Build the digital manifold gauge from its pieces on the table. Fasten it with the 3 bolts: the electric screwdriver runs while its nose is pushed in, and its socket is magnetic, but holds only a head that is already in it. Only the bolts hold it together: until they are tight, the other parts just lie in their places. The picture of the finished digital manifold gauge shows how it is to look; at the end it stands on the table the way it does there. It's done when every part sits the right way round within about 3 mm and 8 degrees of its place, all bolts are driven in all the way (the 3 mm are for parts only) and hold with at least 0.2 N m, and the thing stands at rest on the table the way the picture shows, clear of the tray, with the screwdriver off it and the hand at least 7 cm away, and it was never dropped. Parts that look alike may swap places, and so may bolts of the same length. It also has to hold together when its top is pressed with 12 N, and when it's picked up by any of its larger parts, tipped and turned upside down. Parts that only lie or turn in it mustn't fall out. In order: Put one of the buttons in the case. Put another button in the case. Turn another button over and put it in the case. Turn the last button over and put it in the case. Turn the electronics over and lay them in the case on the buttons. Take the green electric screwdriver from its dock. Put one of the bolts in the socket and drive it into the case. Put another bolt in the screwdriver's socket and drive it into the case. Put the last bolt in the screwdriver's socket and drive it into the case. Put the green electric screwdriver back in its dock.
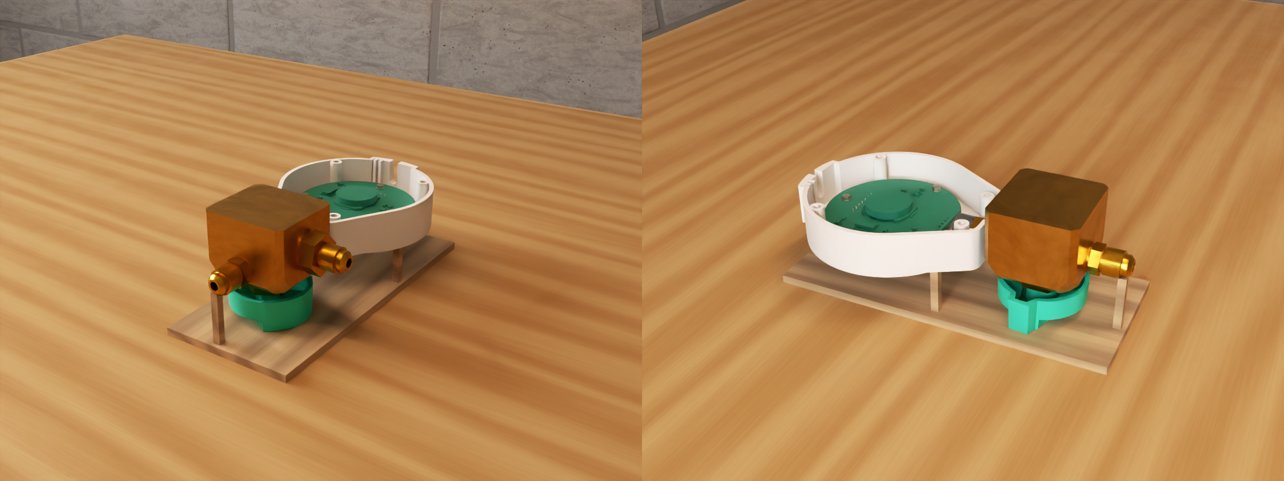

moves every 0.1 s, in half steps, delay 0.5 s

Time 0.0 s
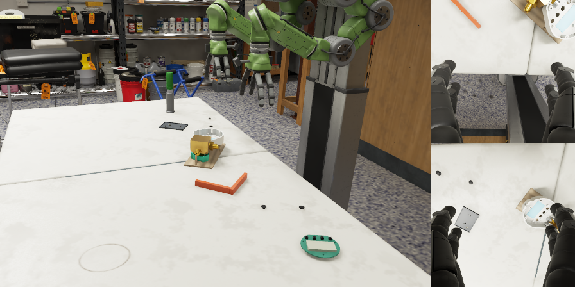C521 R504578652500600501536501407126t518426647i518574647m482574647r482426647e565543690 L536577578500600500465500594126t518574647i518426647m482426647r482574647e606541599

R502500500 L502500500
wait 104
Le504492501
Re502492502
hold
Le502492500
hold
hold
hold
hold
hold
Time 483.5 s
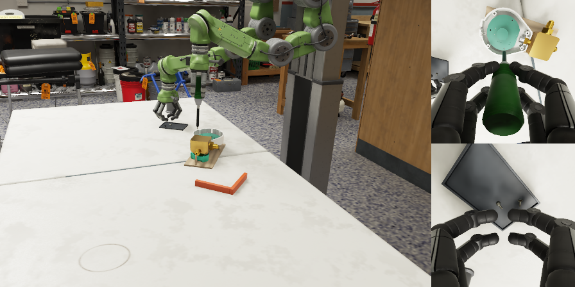C521 R449636687496600507416501445011t518486630i518514631m482514630r482486630e521555712 L486585613497600501500501400012t519515645i518487645m482495645r482506646e560547627

Li503530482m503516492r503474485
Li503530482m503516492r503474485
Li503530482m503516492r503474484
Li503530482m503516492r503474484
Li503530482m503516492r503474485
Li503530482m503516492r503474485
Li503530482m503516492r503474485
Li503530482m503516492r503474485
Li503530482m503517492r503474485
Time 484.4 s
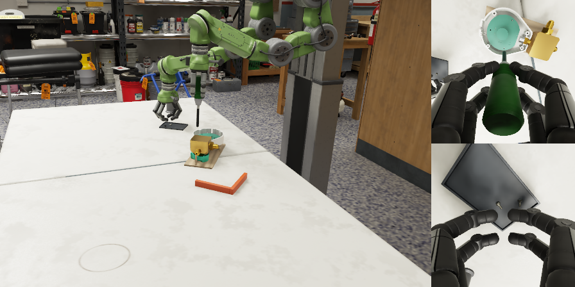C521 R449636687496600507416501445011t518486630i518514631m482514630r482486630e521555712 L486585613497600502500502400012t519515645i518487645m482495645r482506646e560547627

Li503530482m503517492r503474484
Li503530482m503517491r503474484
Li503530482m503517491r503474484
Li503530482m503517491r503474484
Li503530482m503517491r503474484
Li503530482m503517491r503474484
Li503530482m503517491r503474484
Li503530482m503517491r503474484
Li503530482m503517491r503474484
Li503530482m503517491r503474484
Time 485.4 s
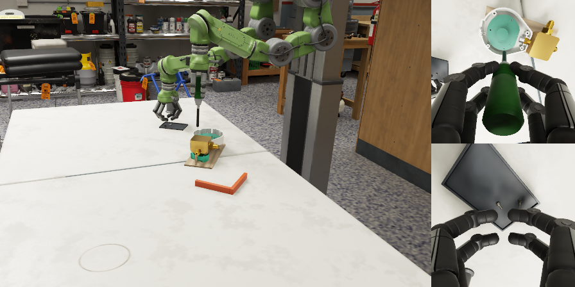C521 R449636687496600507416501445011t518486630i518514631m482514630r482486630e521555712 L486585613497600502500502400012t519515645i518487645m482495645r482506646e560547627

Li503530482m503517491r503474484
Li503530482m503517491r503474484
Li503530482m503517491r503474484
Li503530482m503517491r503474484
Li503530482m503517491r503474484
Li503530482m503517491r503474484
Li503530482m503517491r503474484
Li503530482m503517491r503474484
Li503530482m503517491r503474484
Li503530482m503517491r503474484
Li503530482m503517491r503474484
Li503530482m503517491r503474484
Li503530482m503517491r503474484
Li503530482m503517491r503474484
Li503530482m503517491r503474484
Li503530482m503517491r503474484
Li503530482m503517491r503474484
Li503530482m503517491r503474484
Li503530482m503517491r503474484
Li503530482m503517491r503474484
L500506502i503530482m503517491r503474484
L497518504i503530482m503517491r503474484
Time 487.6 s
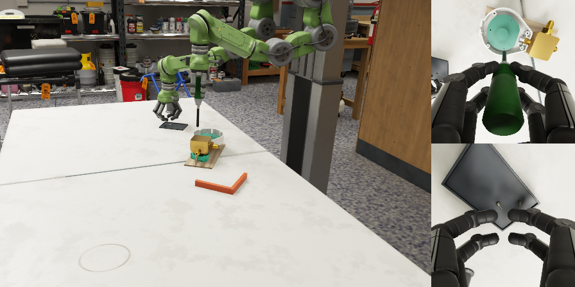C521 R449636687496600507416501445011t518486630i518514631m482514630r482486630e521555712 L486585613497600502500502400012t519515645i518487645m482495645r482506646e560547627

L499526504i503530482m503517491r503474484
L502526502500500500500i503530482m503517491r503474484
L502518502i503530482m503517491r503474484
L502506500i503530482m503517491r503474484
Li503530482m503517491r503474484
Li503530482m503517491r503474484
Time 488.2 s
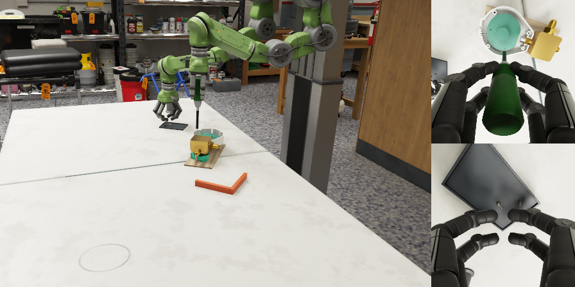C521 R449636687496600507416501445011t518486630i518514631m482514630r482486630e521555712 L486587614497600502501502400012t519515645i518487645m482495645r482506646e560548627

Li503530482m503517491r503474484
L502498500i503530482m503517491r503474484
Li503530482m503517491r503474484
Li503530482m503517491r503474484
Li503530482m503517491r503474484
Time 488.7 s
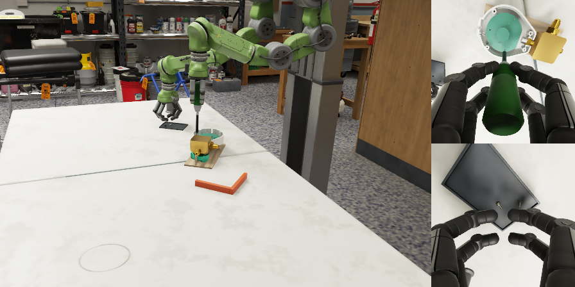C521 R449636687496600507416501445011t518486630i518514631m482514630r482486630e521555712 L486591614497600502500502400012t519515645i518487645m482495645r482506646e560551627

Li503530482m503517491r503474484
Li503530482m503517491r503474484
Li503530482m503517491r503474484
Li503530482m503517491r503474484
Li503530482m503517491r503474484
Li503530482m503517491r503474484
Li503530482m503517491r503474484
Li503530482m503517491r503474484
Li503530482m503517491r503474484
Li503530482m503517491r503474484
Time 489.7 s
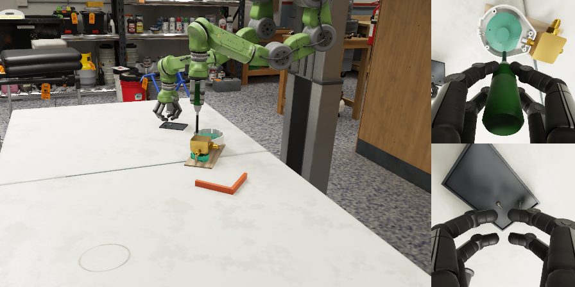C521 R449636687496600507416501445011t518486630i518514631m482514630r482486630e521555712 L486591614497600502501502400012t519515645i518487645m482495645r482506646e560551627

Li503530482m503517491r503474484
Li503530482m503517491r503474484
Li503530482m503517491r503474484
Li503530482m503517491r503475484
Li503530482m503517491r503475484
Li503530482m503517491r503475484
Li503530482m503517491r503475485
Li503530482m503517491r503475485
Li503530482m503517491r503475485
Li503530482m503517491r503475485
Li503530482m503517491r503475485
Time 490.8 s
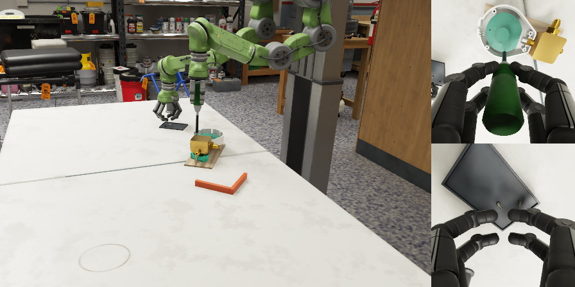C521 R449636687496600507416501445011t518486630i518514631m482514630r482486630e521555712 L486591614497600502501502400012t519515645i518487645m482495645r482506646e560551627

Li503530482m503517491r503475485
Li503530482m503517491r503475485
Li503530482m503517491r503475485
Li503530482m503518491r503475485
Li503530482m503518491r503475485
Li503530482m503518491r503475485
Li503530482m503517490r503475484
Li503530482m503517490r503475484
Li503530482m503518491r503475485
Li503530482m503517491r503475485
Li503530482m503517491r503475485
Li503530482m503518491r504475485
Li503530482m503518491r504475485
Li503530482m503518491r504475485
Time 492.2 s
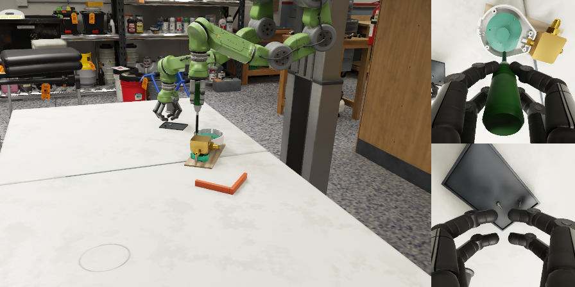C521 R449636687496600507416501445011t518486630i518514631m482514630r482486630e521555712 L486591614497600502501502400012t519515645i518487645m482495645r482506646e560551627

Li503530482m503518491r504475485
Li503530482m503518491r504475485
Li503530482m503518491r504475485
Li503530482m503518491r504475485
Li503530482m503518491r504475485
Li503530482m503518491r504475485
L504500501i503530482m503518491r504475485
L504504501i503530482m503518491r504475485
L504504499i503530482m503518491r504475485
L504502499i503530482m503518491r504475485
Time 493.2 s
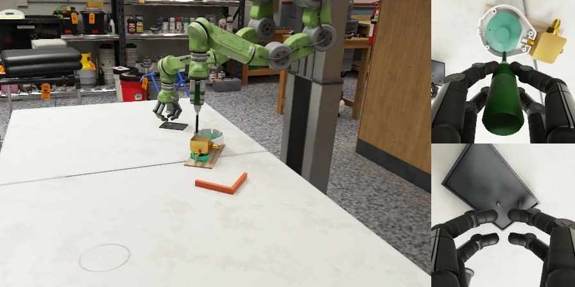C521 R449636687496600507416501445011t518486630i518514631m482514630r482486630e521555712 L486591614497600502501502400012t519515645i518487645m482495645r482506646e560551627

L504500501i503530482m503518491r504475485
Li503530482m503518491r504475485
L502498500i503530482m503518491r504475485
Li503530482m503518491r504475485
Li503530482m503518491r504475485
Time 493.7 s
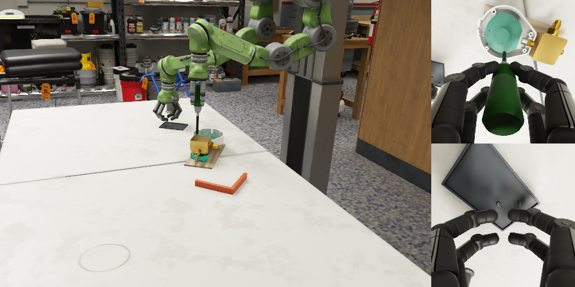C521 R449636687496600507416501445011t518486630i518514631m482514630r482486630e521555712 L486593614497600502501502400012t519515645i518487645m482495645r482506646e560551627

Li503530482m503518491r504475485
Li503530482m503518491r504475485
Li503530482m503518491r504475485
Li503530482m503518491r504475485
Li503530482m503518491r504475485
Li503530482m503518491r504475485
Li503530482m503518491r504475485
Li503530482m503518491r504475485
Li503530482m503518491r504475485
Li503530482m503518491r504475485
Li503530482m503518491r504475485
Li503530482m503518491r504475485
Li503530482m503518491r504475485
Li503530482m503518491r504475485
Li503530482m503518491r504475485
Li503530482m503518491r504475485
Li503530482m503518490r504475485
Li503530482m503518490r504475485
Li503530483m503518491r504475486
Li503530482m503518491r504475485
Li503530482m503518491r504475485
Li503530482m503518491r504475485
Li503530482m503518491r504475485
Li503530482m503518491r504475485
Li503530482m504518490r504475485
Li503530482m504518490r504475485
Li503530482m504518490r504475485
Li503530482m504518491r504475485
Li503530482m504518491r504475485
Li503530482m504518491r504475485
Li503530482m504518490r504475485
Li503530482m504518490r504475485
L502498500i503530482m504518490r504475485
L504504499i504530482m504518491r504475485
L506508499i504530482m504518491r504475485
L504506501i504530482m504518491r504475485
L501500504i504530482m504518490r504475485
Li504530482m504518490r504475485
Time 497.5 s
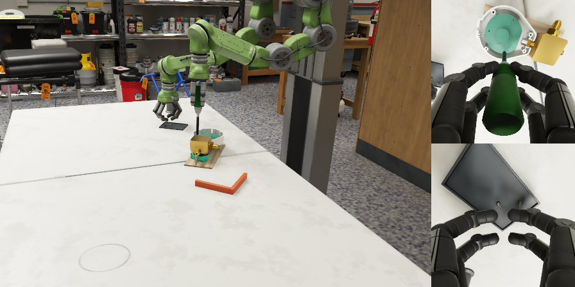C521 R449636687496600507416501445011t518486630i518514631m482514630r482486630e521555712 L486593613497600502501502400012t519515645i518487645m482495645r482506646e561552627

Li504530482m504518490r504475485
L502498500i504530482m504518491r504475485
Li504530482m504518491r504475485
Li504530482m504518491r504475485
L502498500i504530482m504518490r504475485
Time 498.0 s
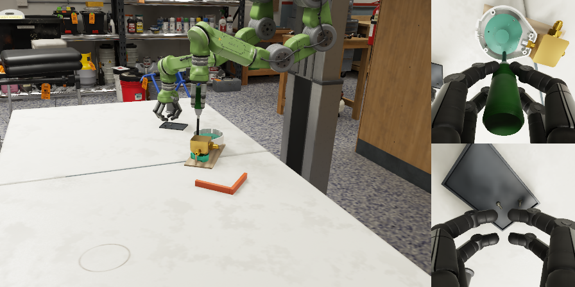C521 R449636687496600507416501445011t518486630i518514631m482514630r482486630e521555712 L486595613497600502501502400012t519515645i518487645m482495645r482506646e561553627

L500502500i504530482m504518490r504475485
L502504500i504530482m504518490r504475485
L504506503i504530483m504518491r504475486
L504510503i504530483m504518491r504475485
L502512500i504530483m504518491r504475485
L502512500i504530483m504518491r504475485
Li504530482m504518490r504475485
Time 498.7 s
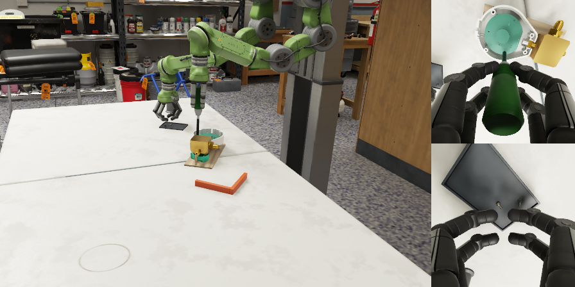C521 R449636687496600507416501445011t518486630i518514631m482514630r482486630e521555712 L486595614497600502501502400012t519515645i518487645m482495645r482506646e561553627

Li504530482m504518490r504475485
Lt498483492i504530483m504518491r504475485
Li504530483m504518491r504475485
Li504530483m504518491r504475485
L504510499i504530483m504518490r504475485
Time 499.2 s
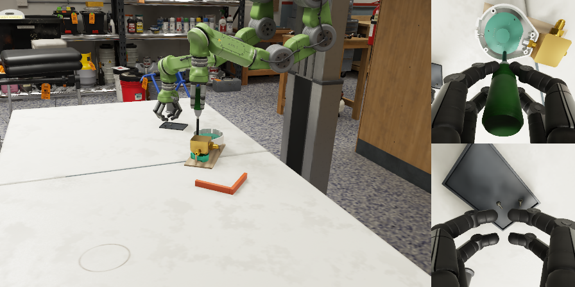C521 R449636687496600507416501445011t518486630i518514631m482514630r482486630e521555712 L486596614497600502501502400012t519515645i518487645m482495645r482506646e561553627

Li504530483m504518490r504475485
Li504530483m504518490r504475485
Li504530483m504518490r504475485
Li504530483m504518491r504475485
Li504530483m504518491r504475485
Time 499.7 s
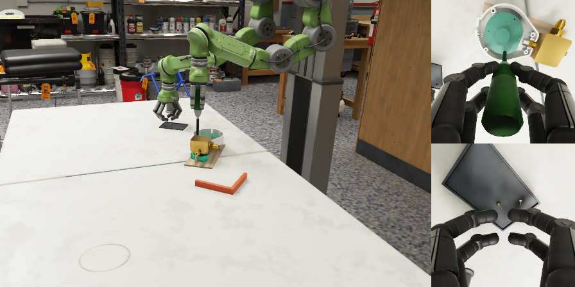C521 R449636687496600507416501445011t518486630i518514631m482514630r482486630e521555712 L486596614497600502501502400012t518515645i518487645m482495645r482506646e561553627

Li504530483m504518490r504475485
L504510503i504530483m504518490r504475485
Li504530483m504518490r504475485
L504508501i503530483m504518490r504475485
Li503530483m504518490r504475485
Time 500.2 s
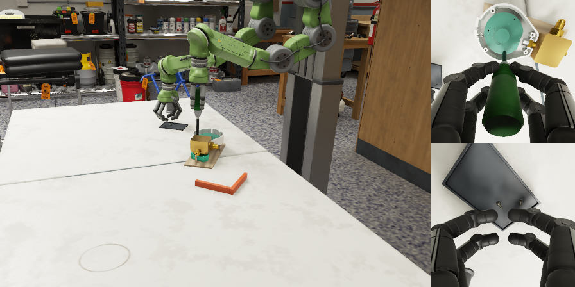C521 R449636687496600507416501445011t518486630i518514631m482514630r482486630e521555712 L486596614497600502501502400012t518515645i518487645m482495645r482506646e561553627

Li503530483m503518490r504475485
Li503530483m503518490r504475485
Li503530483m503518490r504475485
Li503530483m503518490r504475485
Lt499483492i503530483m503518490r504475485
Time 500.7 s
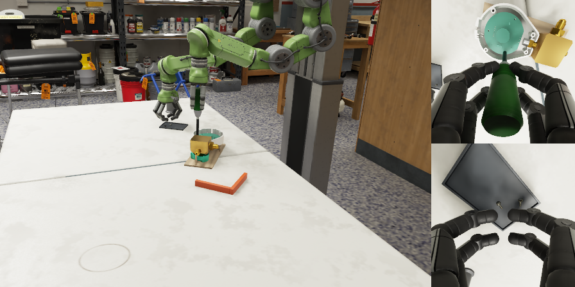C521 R449636687496600507416501445011t518486630i518514631m482514630r482486630e521555712 L486597614497600502501502400012t518515645i518487645m482495645r482506646e561553627

L506510501i503530483m503518490r504475485
Li503530483m503518490r504475485
Li503530483m503518490r504475485
Li503530483m503518490r504475485
Li503530483m503518490r504475485
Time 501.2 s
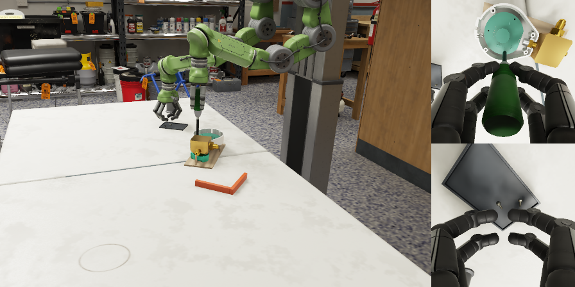C521 R449636687496600507416501445011t518486630i518514631m482514630r482486630e521555712 L486597614497600502501502400012t518515645i518487645m482495645r482506646e561553627

Li503530483m503518491r504475485
Li503530483m503518491r504475485
Li503530483m503518490r504475485
Li503530483m503518490r504475485
L504510501i503530483m503518490r504475485
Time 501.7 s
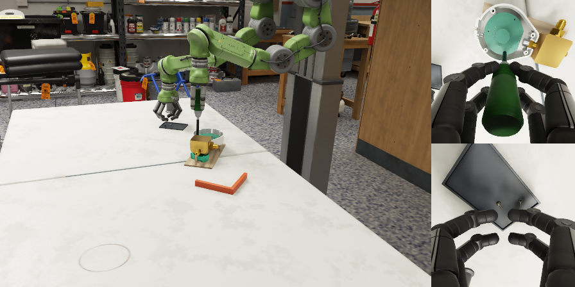C521 R449636687496600507416501445011t518486630i518514631m482514630r482486630e521555712 L486597614497600502501502400012t518515645i518487645m482495645r482506646e561554627

Li503530483m503518490r504475485
Li503530483m503518490r504475485
Li503530483m503518490r504475485
Li503530483m503518490r504475485
Li503530483m503518490r504475485
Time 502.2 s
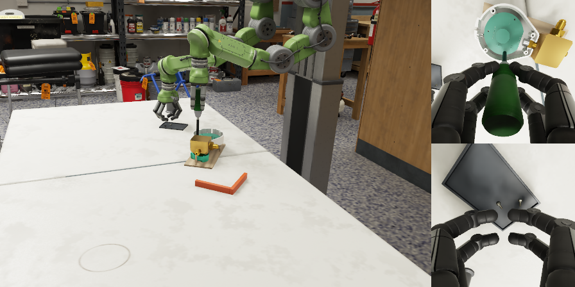C521 R449636687496600507416501445011t518486630i518514631m482514630r482486630e521555712 L486597614497600502501502400012t518515645i518487645m482495645r482506646e561554627

Li503530483m503518490r504475485
Li503530483m503518490r504475485
Li503530483m503518490r504475485
Li503530483m503515492r500472483
L506510501i504530483m504516491
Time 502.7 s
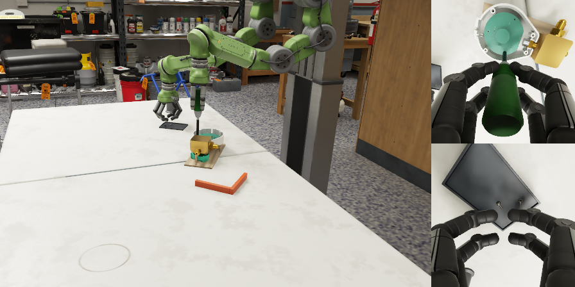C521 R449636687496600507416501445011t518486630i518514631m482514630r482486630e521555712 L486597614497600502501502400012t518515645i518487645m482495645r482506646e561554627

Li504530483m504516491
Li504530483m504516492r500473484
Li504530483m504516492
Li504530483m504516491
Li504530483m504516491
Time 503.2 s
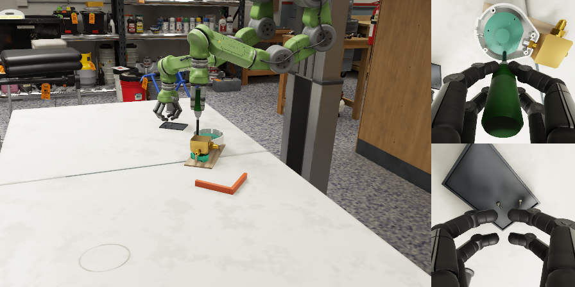C521 R449636687496600507416501445011t518486630i518514631m482514630r482486630e521555712 L486597614497600502501502400011t519513644i518487645m482496644r482507646e561554627

Li504530483m504516491r500473483
L504508501i504530483m504516492
Lt497486493i504530483m504516492
L504498501i504530483m504516492
L506484501i504530483m504516492
L506472501i504530483m504516492
L502460498i504530483m504516492
L502458500i504530483m504516492r500474484
L504462503i504530483m504516492
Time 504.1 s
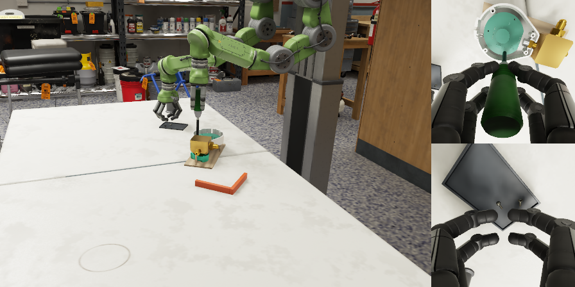C521 R449636687496600507416501445011t518486630i518514631m482514630r482486630e521555712 L486597614497600502501502400011t519513644i518487645m482496644r482506646e561554627

L502474502i504530484m504516492
L502488500i504529483m504516492r500473483
Li504529483m504516492
L502498500t498484493i504529484m504516492
Li504529484m504516492
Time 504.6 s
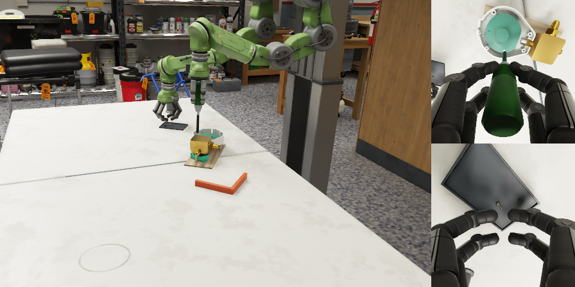C521 R449636686496600507416501445011t518486630i518514631m482514630r482486630e521555712 L486591613497600502501502400012t519515644i518487645m482495645r482506646e561550627

Li504529484m504516492
Li504529484m504516492
Li504529484m504516492
Li504529484m504516492
Li504529484m504516492r500472482
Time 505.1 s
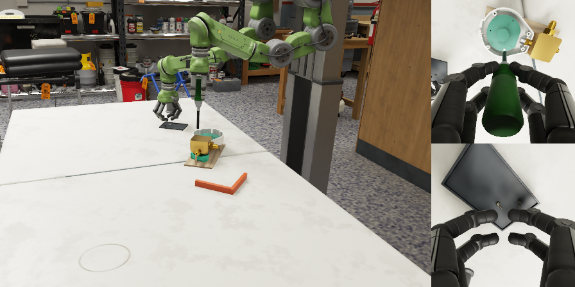C521 R449636687496600507416501445011t518486630i518514631m482514630r482486630e521555712 L486587614497600502501502400012t519515644i518487645m482495645r482506646e560548627

Li504529484m504516492
Li504529484m504516492
Li504529484m504516492
Li504529484m504516492
Lt498485493i504529484m504516492
Li504529484m504516492r500472481
Li504529484m504516492
Li504529484m504516492
Li504529484m504515493
Li504529484m504515493r500471481
Li504529484m504515492
Li504529484m504516492
Li504529484m504516492r500471480
Li504529484m504515492
Li504529484m504515492
Li504529485m504515493
Lt498485494i504529485m504516493
Li504529485m504516493
Li504529484m504516493
Li504529484m504516492
Li504529484m504516492r500470479
